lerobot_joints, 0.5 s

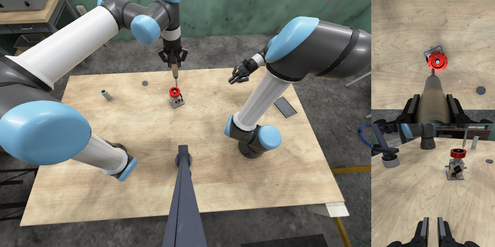R joints -28 13 111 71 59 22, 459 -339 153, -37 78 -50, 91 41 -3, 12. L joints 33 5 88 94 90 33, 436 18 328, 1 -1 -100, 0 100 -1, 37. Camera -103 -4 839, 38 -2 -92, -6 -100 0
{"right_j1.pos": -28.2, "right_j2.pos": 13.4, "right_j3.pos": 111.4, "right_j4.pos": 70.9, "right_j5.pos": 59.1, "right_j6.pos": 22.5, "right_grip.pos": 14, "left_j1.pos": 32.8, "left_j2.pos": 5.2, "left_j3.pos": 87.6, "left_j4.pos": 93.7, "left_j5.pos": 90.0, "left_j6.pos": 32.6, "left_grip.pos": 44}

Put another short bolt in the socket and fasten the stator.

{"right_j1.pos": -38.9, "right_j2.pos": 6.3, "right_j3.pos": 117.8, "right_j4.pos": 82.6, "right_j5.pos": 72.2, "right_j6.pos": 22.8, "right_grip.pos": 18, "left_j1.pos": 32.5, "left_j2.pos": 4.5, "left_j3.pos": 90.6, "left_j4.pos": 95.7, "left_j5.pos": 90.5, "left_j6.pos": 32.3, "left_grip.pos": 33}
